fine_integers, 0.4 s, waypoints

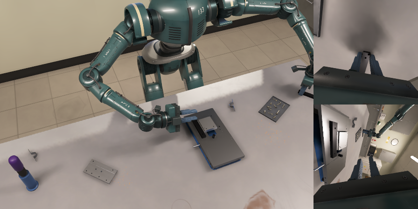R 461 -110 165, 5 99 -15, -48 15 86, 20. L 413 560 13, 0 -1 -100, -61 80 -1, 25. Base. Camera 1117 -523 1091, -62 23 -75, 36 93 0
46118,-11027,16495,-4907,20816,17691,2010,41328,55956,1293,10037,-29722,111,2496,0,0,0

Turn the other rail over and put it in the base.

42507,-12926,18987,-775,21999,21700,2010,41296,55930,1345,10021,-29727,78,0,-10,19,0
